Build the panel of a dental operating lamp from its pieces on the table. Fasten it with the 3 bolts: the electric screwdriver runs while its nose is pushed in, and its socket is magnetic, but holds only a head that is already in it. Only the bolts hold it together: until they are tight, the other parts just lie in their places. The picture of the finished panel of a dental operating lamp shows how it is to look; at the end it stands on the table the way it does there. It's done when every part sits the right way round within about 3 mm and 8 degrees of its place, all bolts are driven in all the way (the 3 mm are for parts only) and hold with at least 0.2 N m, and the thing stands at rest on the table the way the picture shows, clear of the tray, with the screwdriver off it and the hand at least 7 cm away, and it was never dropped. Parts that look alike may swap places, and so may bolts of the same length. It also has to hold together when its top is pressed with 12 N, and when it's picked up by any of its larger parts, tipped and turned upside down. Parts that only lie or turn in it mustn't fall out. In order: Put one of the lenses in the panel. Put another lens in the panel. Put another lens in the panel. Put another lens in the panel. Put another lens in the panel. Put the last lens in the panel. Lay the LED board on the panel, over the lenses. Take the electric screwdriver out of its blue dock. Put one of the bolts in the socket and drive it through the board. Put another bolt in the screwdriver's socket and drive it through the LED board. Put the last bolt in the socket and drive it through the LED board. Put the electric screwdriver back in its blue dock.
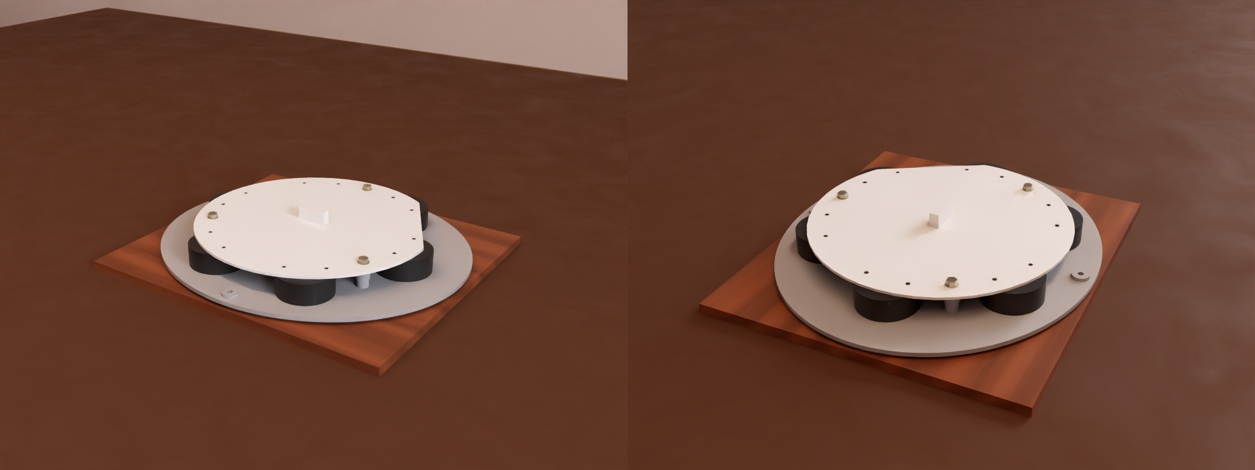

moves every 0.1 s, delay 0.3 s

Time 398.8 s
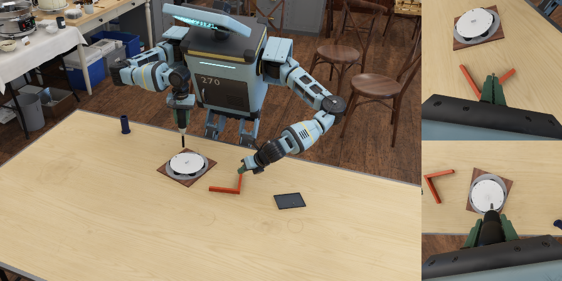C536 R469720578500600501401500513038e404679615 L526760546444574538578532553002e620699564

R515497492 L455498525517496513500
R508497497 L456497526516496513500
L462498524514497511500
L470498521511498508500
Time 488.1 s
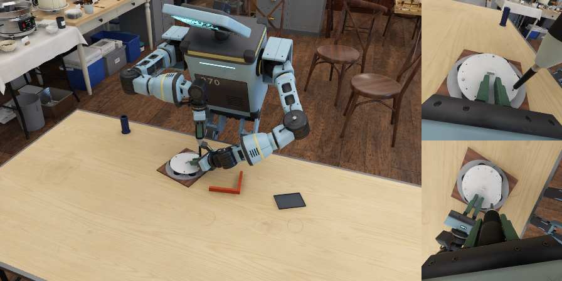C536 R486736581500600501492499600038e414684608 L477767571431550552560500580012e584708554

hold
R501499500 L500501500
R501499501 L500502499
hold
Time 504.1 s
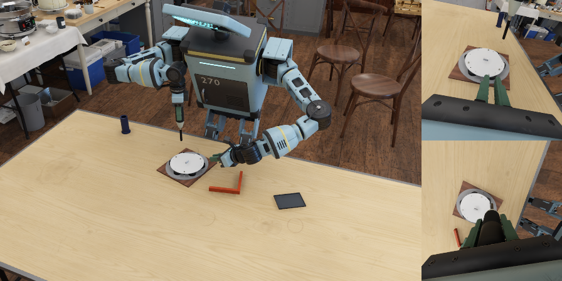C536 R460722599500600500499500600038e388681632 L504753560431551552560501580012e610695558

R460495526500503501500 L504498499
R460494527500502500500
R460494528501502500500
R460495528501503500500
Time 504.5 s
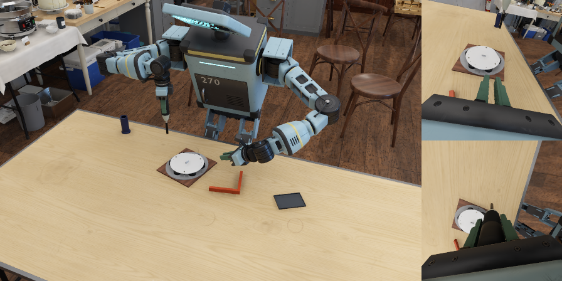C536 R445721609500600501503499600038e380680649 L511749558431551552560501580012e614693559

R461497527500503500500
R461497527500503501500
R461497526500503501500
R461497525500503500500
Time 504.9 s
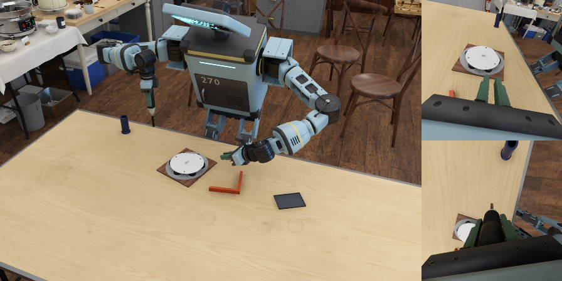C536 R427719622501600501506499600038e374679676 L511749558431550552560501580012e614693559

R461497526
R461497526500501500500
R461497527e519496542
R464503525
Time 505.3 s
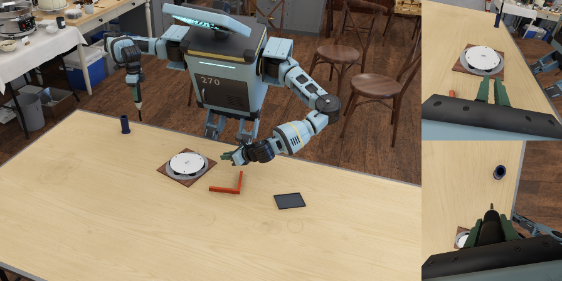C536 R410718634501600500511500599038e378675703 L511749558431550552560501580012e614693559

R470511521
R480522514
R491531506
R498534501
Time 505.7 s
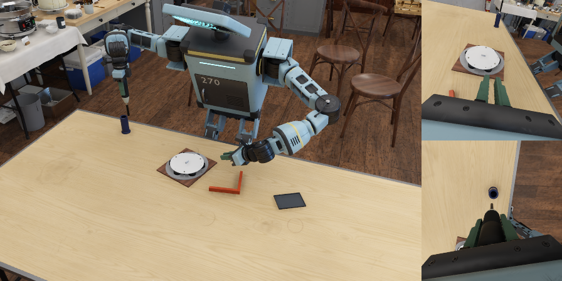C536 R393718645501600500512500599038e386673722 L511749558431550552560501580012e614694559

R500533500
R501527500
R501520499
R501515499
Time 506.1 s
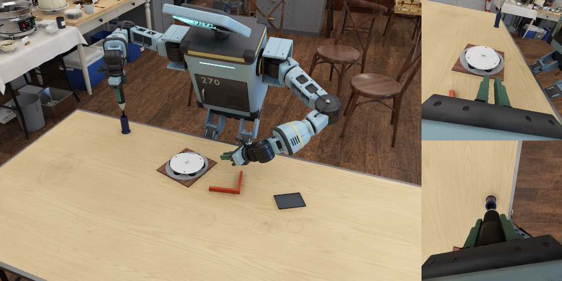C536 R388731649501600500512500599038e389671726 L511749558431551552560501580012e614694559

R500513500e498504497
R500509500
R500505500
hold
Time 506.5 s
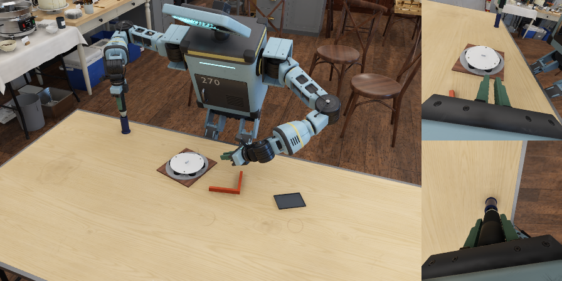C536 R388742649501600500512500599038e388671725 L511749558431551552560501580012e614694559

hold
hold
hold
hold
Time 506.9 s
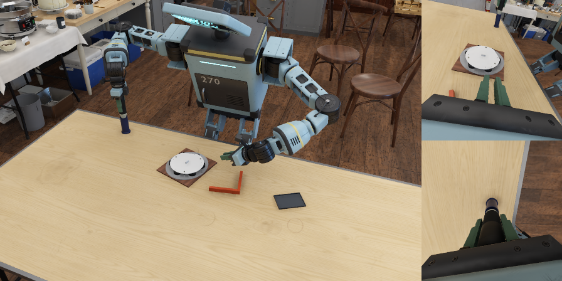C536 R387744649500600499512501599038e388672724 L511749558431550552560501580012e614693560

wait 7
R501502501501500500524
hold
hold
hold
R500499500
R500494500
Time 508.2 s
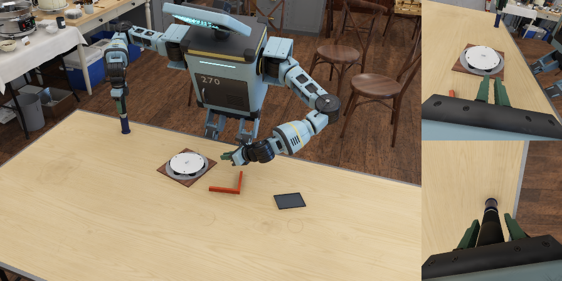C536 R388745649500600500512500599062e388672724 L511749558431550552560501580012e614693560

R500488500
R500477500
R500467500
R500463500
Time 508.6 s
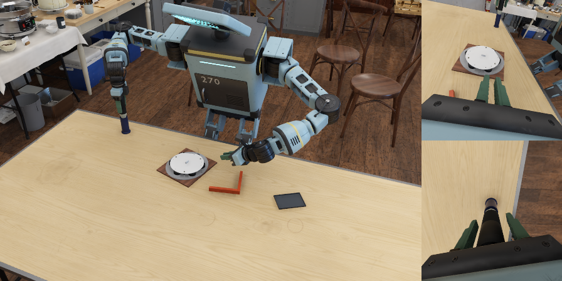C536 R388742649500600500512500599062e388672725 L511749558431550552560501580012e614693559

R500465499
R500473500e500504499
R500483500
R500492500
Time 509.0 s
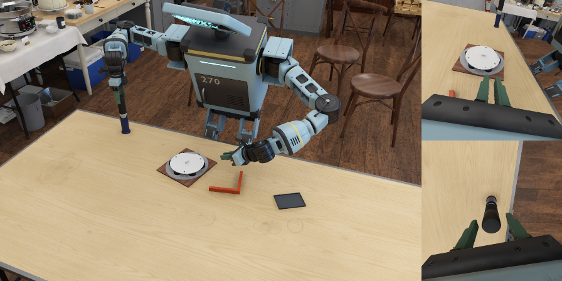C536 R388727649500600500512500599062e389671726 L511749558431550552560501580012e614693559

hold
hold
hold
hold
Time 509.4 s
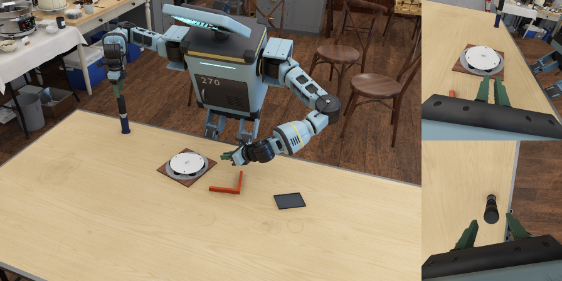C536 R388722649500600500512500599062e389672726 L511749558431551552561501580012e614694559

hold
hold
hold
hold
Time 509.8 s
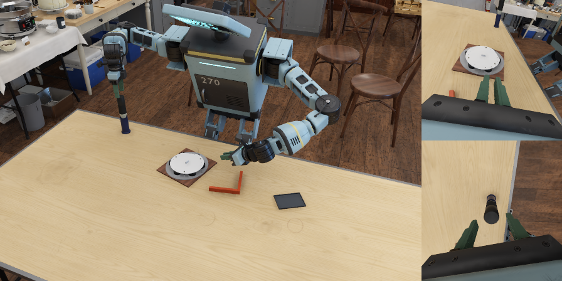C536 R388722649500600500512500599062e389672726 L511749558431550552560501580012e614694559

hold
hold
hold
hold
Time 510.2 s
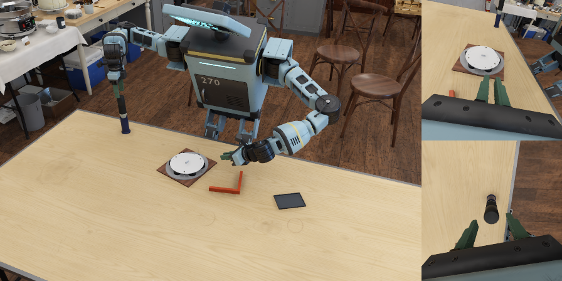C536 R388722649500600500512500599062e389672726 L511749558431550552560501580012e614694559

done
